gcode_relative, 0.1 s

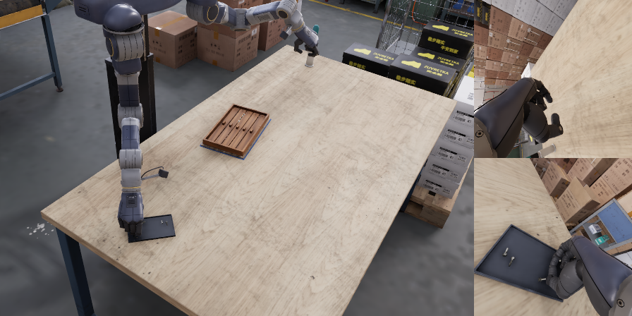R 353 -488 -1, 2 -3 -100, 65 -76 4, 0, tips 18 39 106, 20 52 108, 6 44 68, -10 40 61, -22 40 55. L 416 497 278, -19 37 -91, -97 -24 11, 13, tips 18 -27 106, 17 -67 107, 7 -43 74, -10 -40 66, -21 -39 59. Base. Camera 1098 -1188 1115, -39 68 -62, 84 54 7

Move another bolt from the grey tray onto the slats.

T1 G91 G1 X0.3 Y-0.2 Z2.9
T1 M100 (little) -0.1 0.2 -1.2
